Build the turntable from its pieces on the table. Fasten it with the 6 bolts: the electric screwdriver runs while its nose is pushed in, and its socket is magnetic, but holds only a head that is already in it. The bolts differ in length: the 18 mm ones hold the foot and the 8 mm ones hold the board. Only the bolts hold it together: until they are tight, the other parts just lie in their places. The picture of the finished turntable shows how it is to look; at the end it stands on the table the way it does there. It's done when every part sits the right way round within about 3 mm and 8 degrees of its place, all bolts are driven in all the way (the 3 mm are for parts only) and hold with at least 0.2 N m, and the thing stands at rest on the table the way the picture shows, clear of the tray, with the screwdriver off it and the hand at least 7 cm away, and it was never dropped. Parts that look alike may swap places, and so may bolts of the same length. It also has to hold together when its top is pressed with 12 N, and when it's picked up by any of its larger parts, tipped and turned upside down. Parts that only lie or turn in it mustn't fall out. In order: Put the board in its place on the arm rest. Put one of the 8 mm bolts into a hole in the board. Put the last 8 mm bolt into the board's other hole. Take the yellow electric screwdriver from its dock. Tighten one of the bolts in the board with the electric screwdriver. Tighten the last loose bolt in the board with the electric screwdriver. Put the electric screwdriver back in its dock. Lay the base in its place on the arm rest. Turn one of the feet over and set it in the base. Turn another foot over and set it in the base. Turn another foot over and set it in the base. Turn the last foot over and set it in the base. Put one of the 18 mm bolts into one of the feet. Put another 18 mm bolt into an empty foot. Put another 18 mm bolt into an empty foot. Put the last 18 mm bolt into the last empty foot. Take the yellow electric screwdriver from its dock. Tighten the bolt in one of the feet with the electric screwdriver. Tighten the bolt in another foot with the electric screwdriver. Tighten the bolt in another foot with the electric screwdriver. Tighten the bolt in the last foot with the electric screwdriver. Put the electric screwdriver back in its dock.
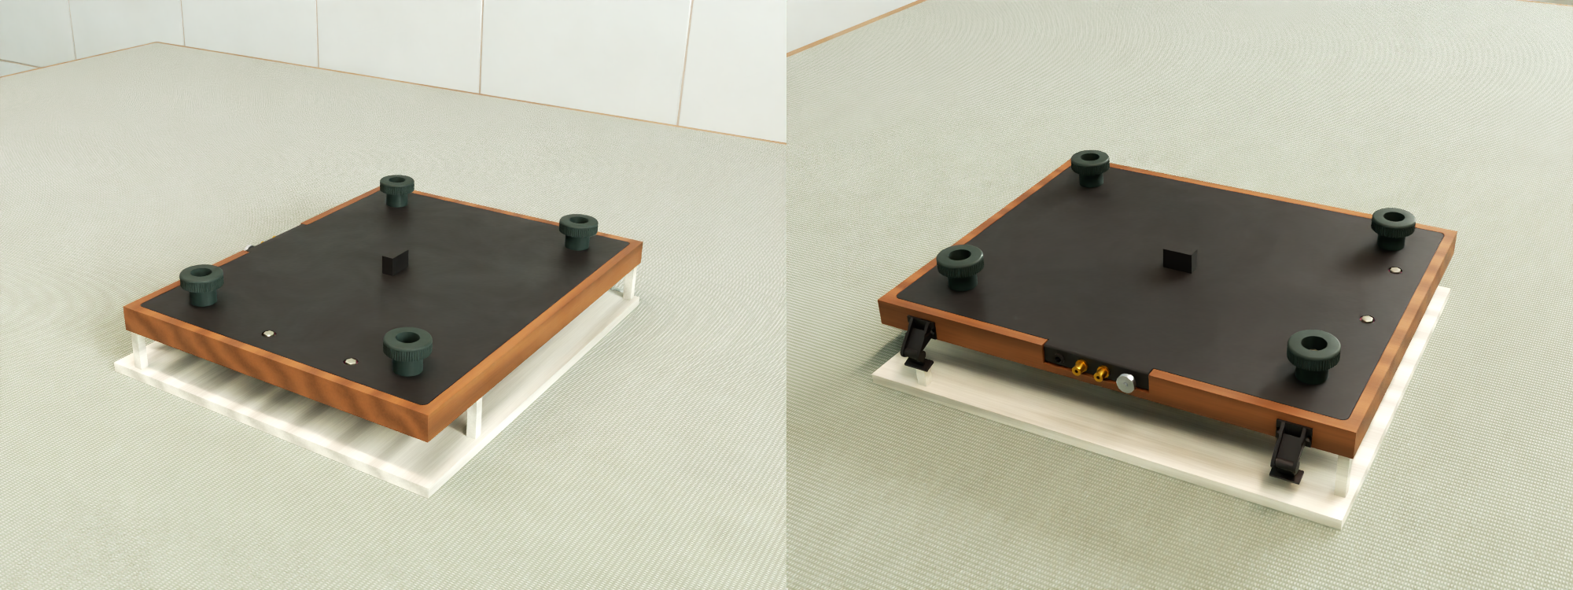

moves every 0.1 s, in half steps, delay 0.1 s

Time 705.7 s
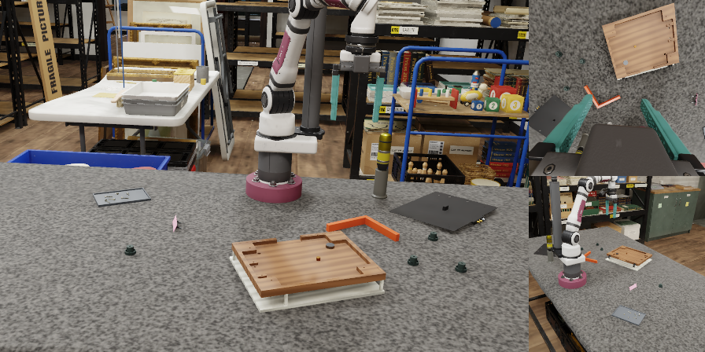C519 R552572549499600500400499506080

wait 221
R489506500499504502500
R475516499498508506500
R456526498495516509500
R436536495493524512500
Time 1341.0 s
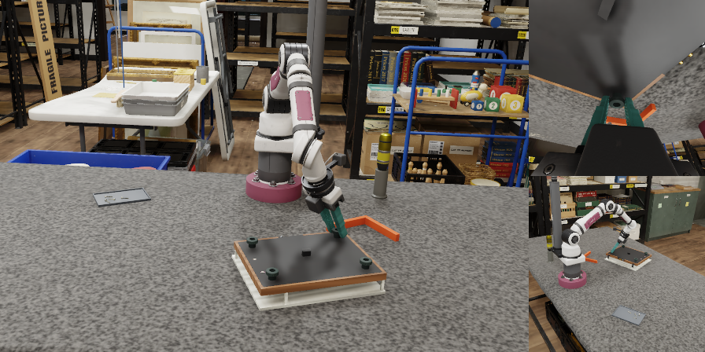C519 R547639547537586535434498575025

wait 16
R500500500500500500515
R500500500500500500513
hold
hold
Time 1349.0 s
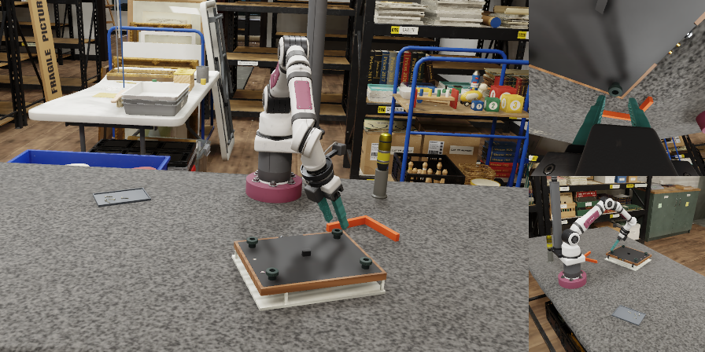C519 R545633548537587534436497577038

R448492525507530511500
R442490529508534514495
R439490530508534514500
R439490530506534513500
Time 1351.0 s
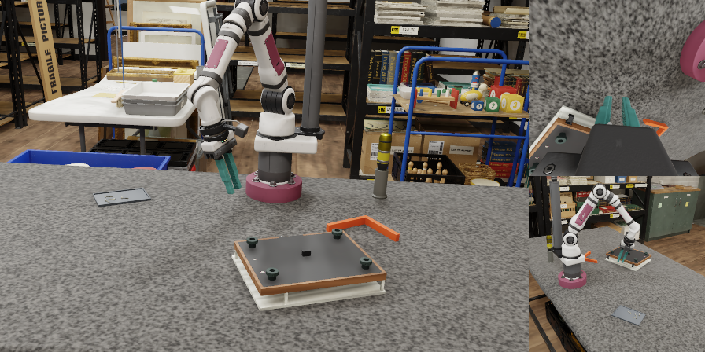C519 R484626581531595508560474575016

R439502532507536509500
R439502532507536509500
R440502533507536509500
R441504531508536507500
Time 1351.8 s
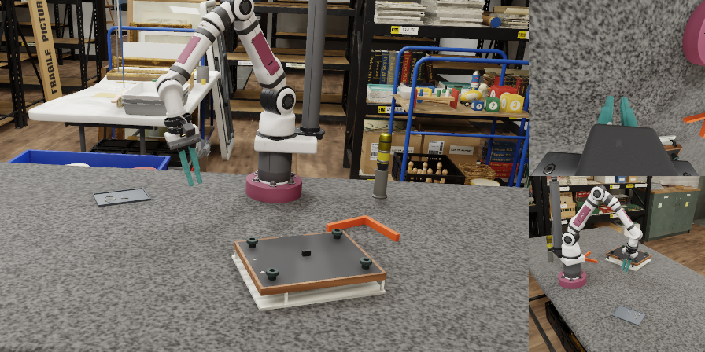C519 R459627594525597501593476529011

R437506530507538509500
R438508528507538509500
R439510526506536507500
R440510529506538507500
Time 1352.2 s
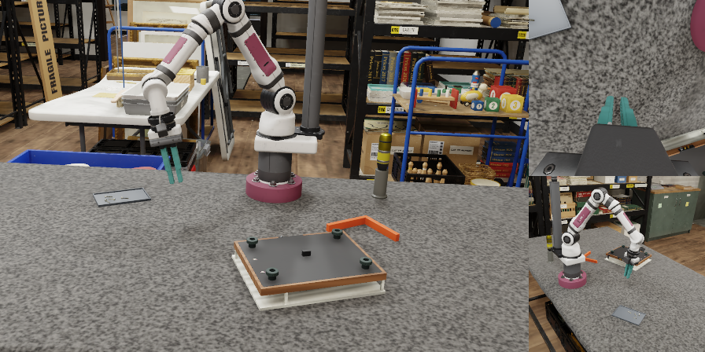C519 R446629600520598500598480501011

R440510529506538507500
R440510529506538507500
R439510530508538507500
R439510530508536507500
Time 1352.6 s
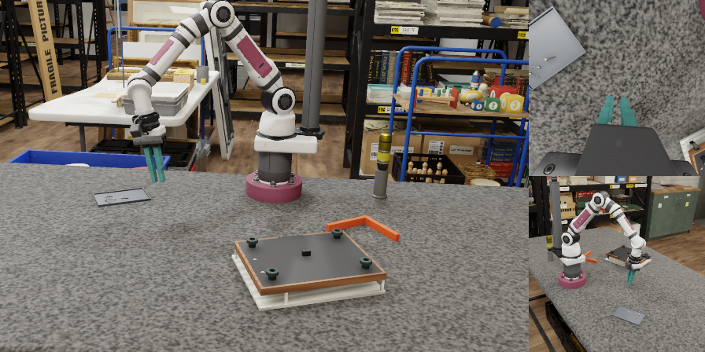C519 R434631606516599498595484472011

R441512531506536507500
R441514531506538507500
R439514530506538507500
R440516529506538507500
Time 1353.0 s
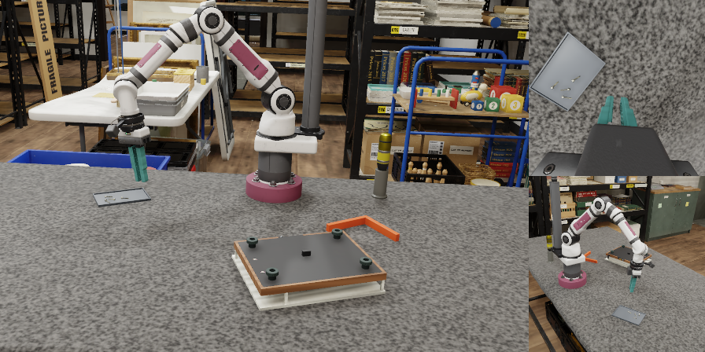C519 R422633613512599499584489446011

R440518529505538508500
R439518530505538508500
R437518532504538506500
R437516530504538506500
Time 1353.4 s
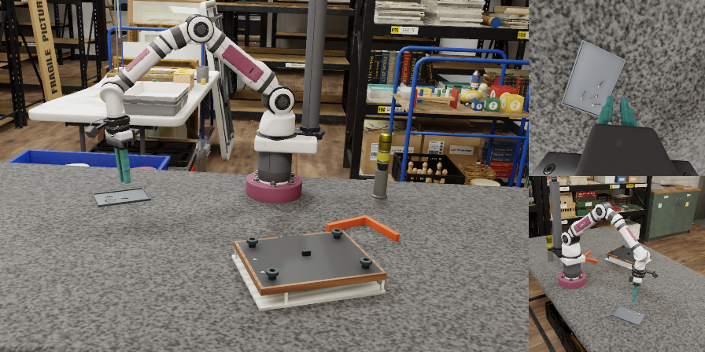C519 R409637619508600499565494425011

R437516530506536507500
R443522527503536508500
R447532527503534508500
R462538520502524505500
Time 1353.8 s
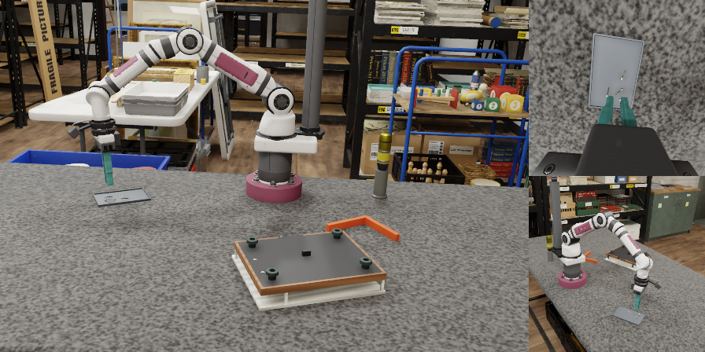C519 R397641624504600500543498410011

R479542509501512503500
R491532501501504503500
R497516501
hold
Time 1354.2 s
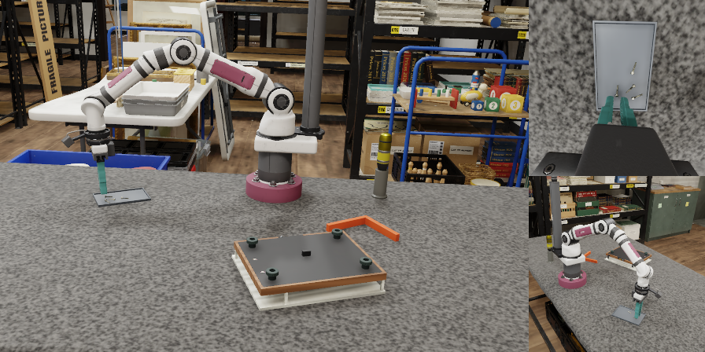C519 R393648626503600501535500406011

hold
hold
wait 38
R498506499500502500500
R498510499500504500500
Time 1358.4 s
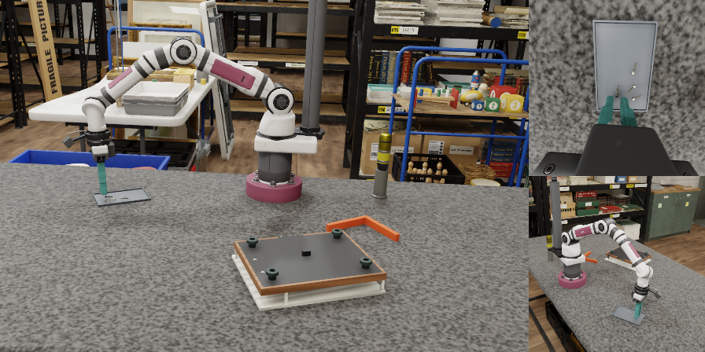C519 R393649626502600501535500406011

R501514498
R503514499
R500512500
R497508501
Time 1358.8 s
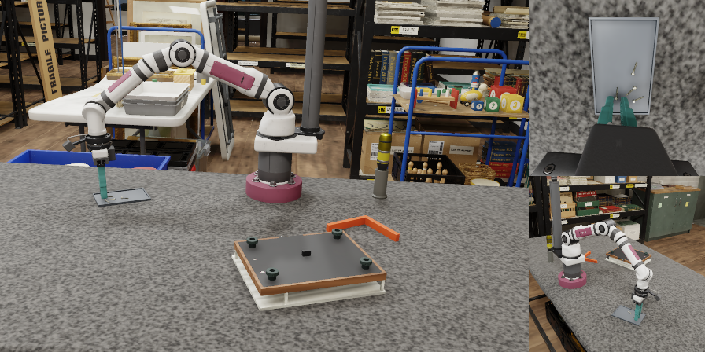C519 R393652626502600501533500406011

R498504499
R500502500
R500502500500500500489
hold
hold
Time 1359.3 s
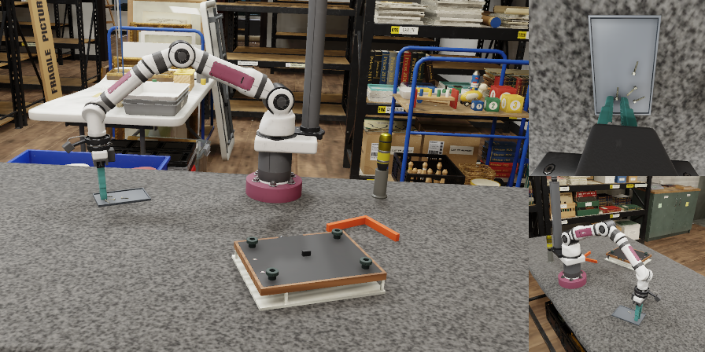C519 R392652626502600501533500406009

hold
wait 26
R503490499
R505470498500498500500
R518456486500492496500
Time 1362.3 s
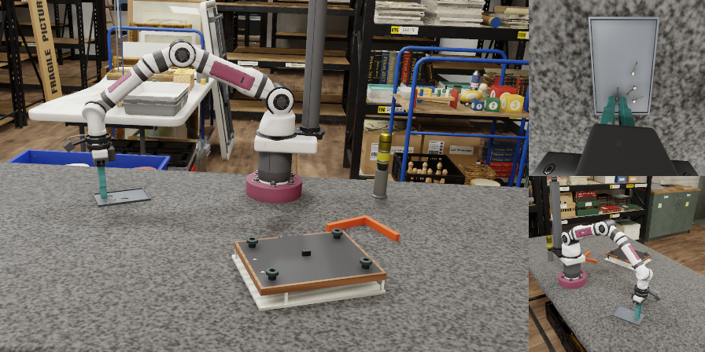C519 R393651626502600501533500406006

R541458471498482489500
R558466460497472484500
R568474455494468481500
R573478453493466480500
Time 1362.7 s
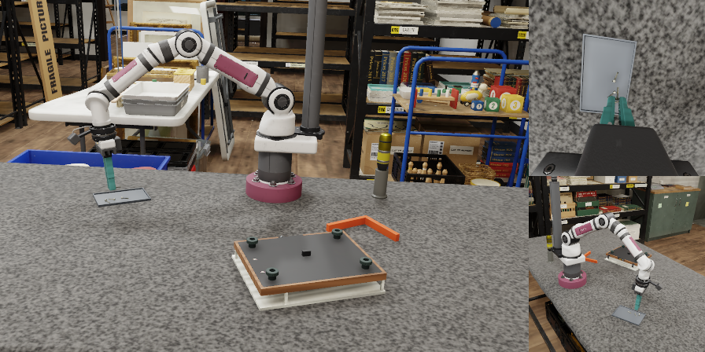C519 R402642620509600500547496412006

R574480451493466480500
R577480450493468480500
R577480448490468481500
R576482447488468481500
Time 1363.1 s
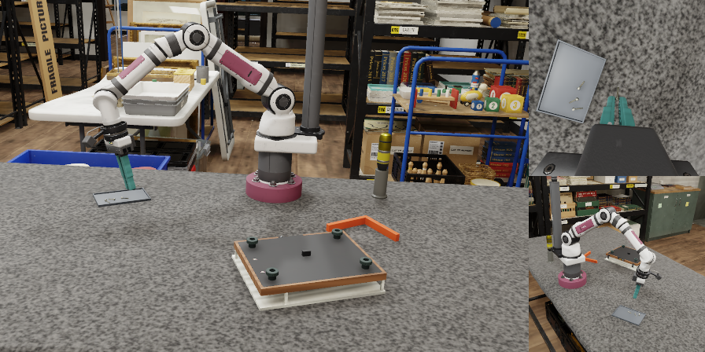C519 R418638610522597500566484427006

R573484449488468481500
R573484449486468480500
R575484449486468480500
R574484451484470481500
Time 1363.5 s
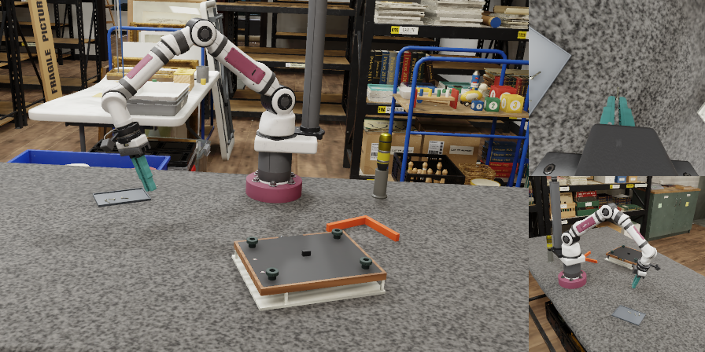C519 R434634599535594498579470447006

R572484452484470481500
R570484452484470481500
R572486450482470480500
R575488449479472481500
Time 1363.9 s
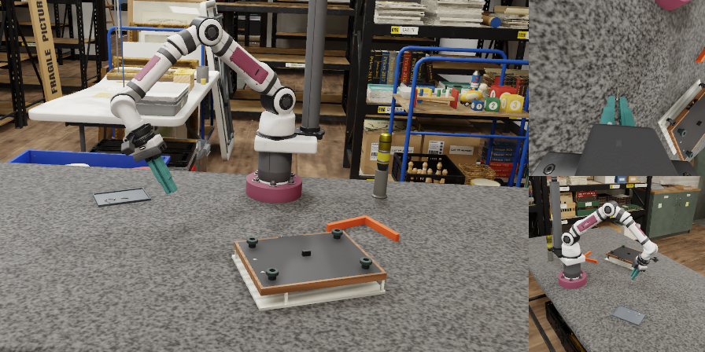C519 R449631589547588498584454470006

R574488451479472481500
R574490451479472481500
R575492449479474483500
R574490447477474483500
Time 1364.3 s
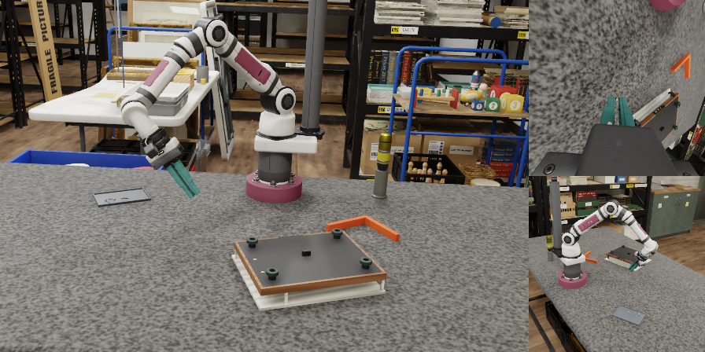C519 R465629579559581497581441495006

R572488446475474482500
R572488446475476482500
R571490448475478482500
R572492450473478481500
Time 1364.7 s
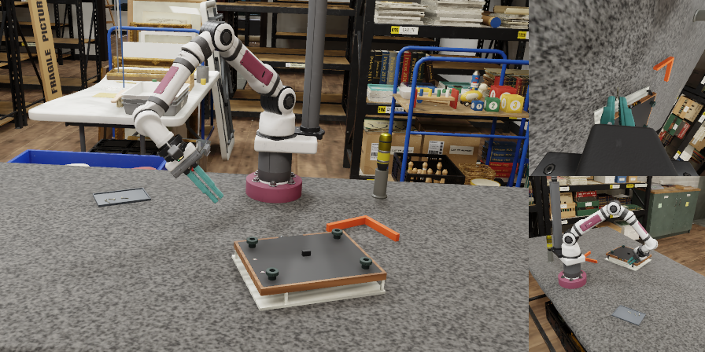C519 R480627568569573497572433521006

R572492450472478483500
R573492449472478483500
R573494449470480482500
R574494451470482482500
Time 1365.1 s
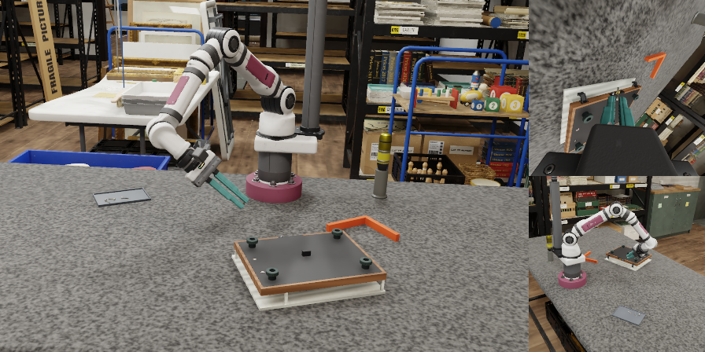C519 R496626557578563497557432546006

R574496451470482482500
R573498449470482482500
R573500449468484483500
R571500448468486483500
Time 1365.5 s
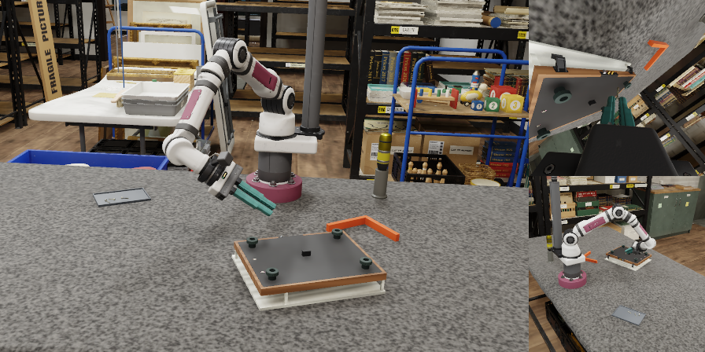C519 R512625546585552497541438567006

R570498450468486483500
R569496449468486483500
R569498449466488483500
R570500450466490483500
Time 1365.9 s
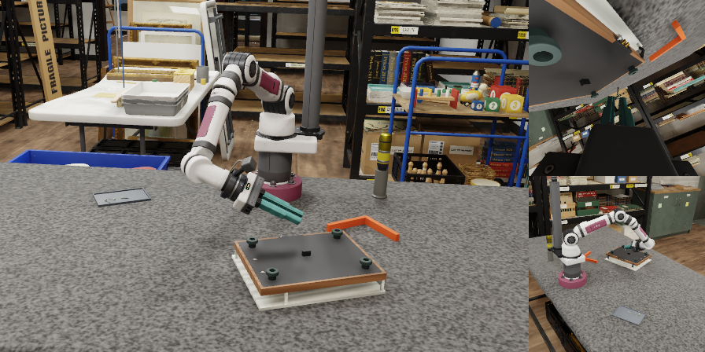C519 R527625535591540497525451584006

R572502450466490483500
R572502450465492485500
R572504450465494485500
R572502450466494483500
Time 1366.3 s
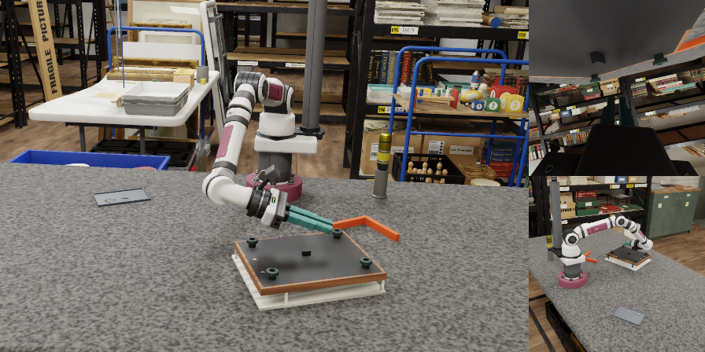C519 R543626524596528496512472595006

R572502452466494483500
R561508459469498486500
R542520469476500489500
R524528481488500493500
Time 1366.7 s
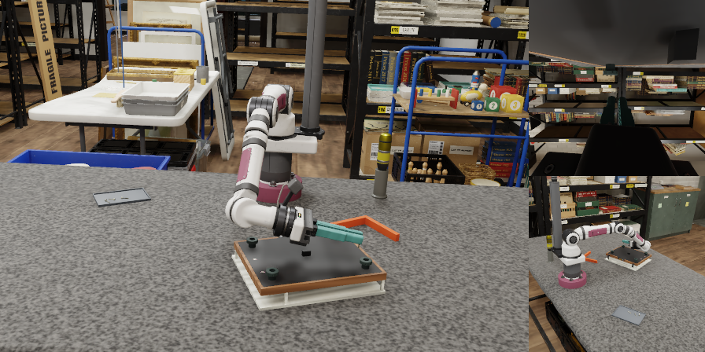C519 R557628515599517496505493600006

R512530490495502496500
R504522495498502499500
hold
hold
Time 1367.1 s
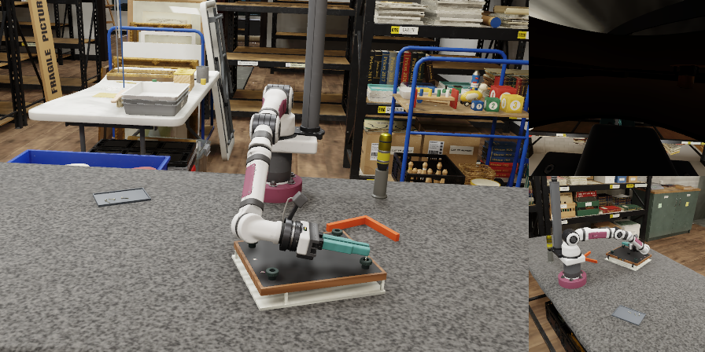C519 R560633513599514496505497600006

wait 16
R500502500
R501504498
R501504496502500501500
hold
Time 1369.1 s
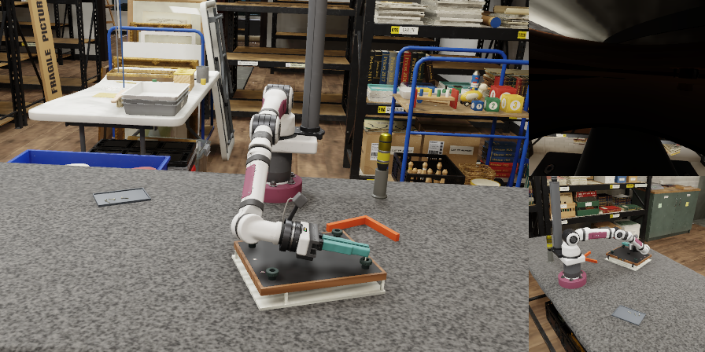C519 R560633513599514496505497600006

hold
hold
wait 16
R500502500
R500504500
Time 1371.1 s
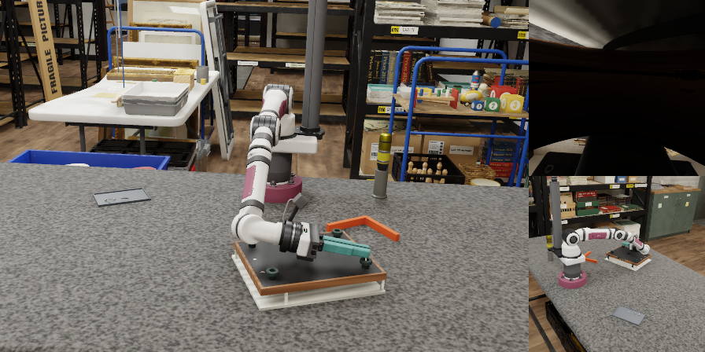C519 R560633512599515496505496600006

hold
R498502499
hold
R500502500
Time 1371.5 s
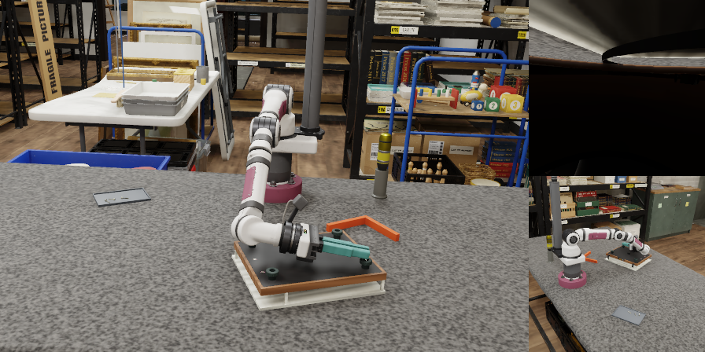C519 R560634512599515496505496600006

hold
R500504500
hold
hold
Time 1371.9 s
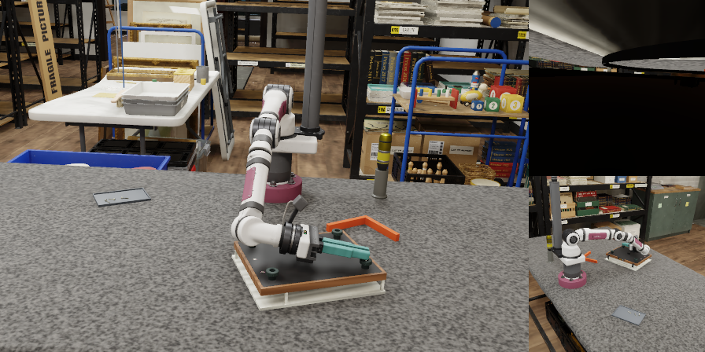C519 R560634512599515496505496600006

R500502500
hold
R500504500
hold
hold
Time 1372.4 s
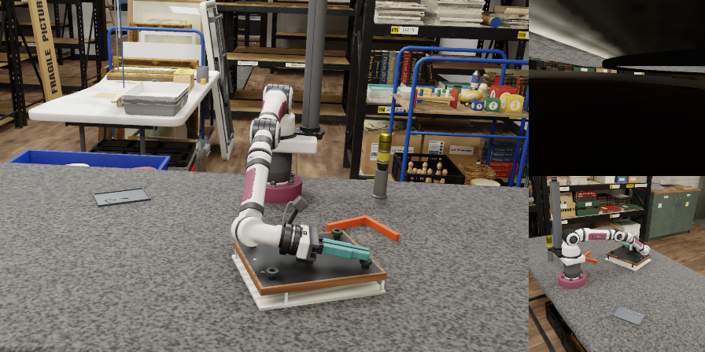C519 R560635512599515496505496600006

hold
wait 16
R500500500500500500514
R500500500500500500505
hold
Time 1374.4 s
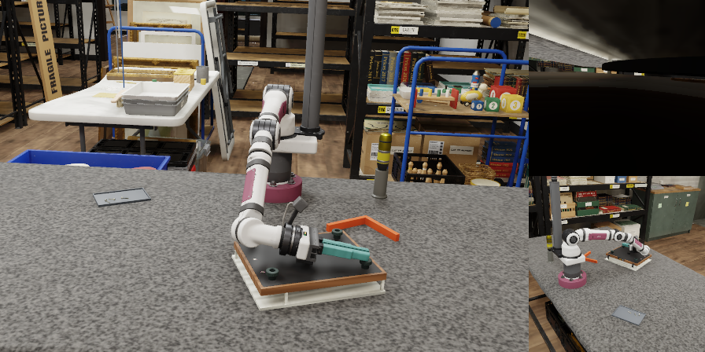C519 R560635512599515496505496600006

hold
hold
hold
hold
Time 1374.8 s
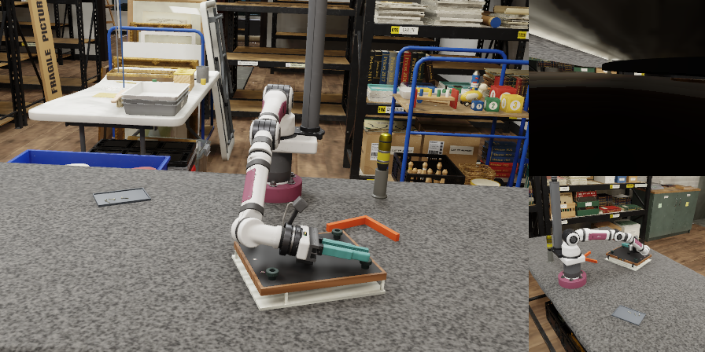C519 R560635512599515496505496600011

hold
R500496500
R497488501
R493480502
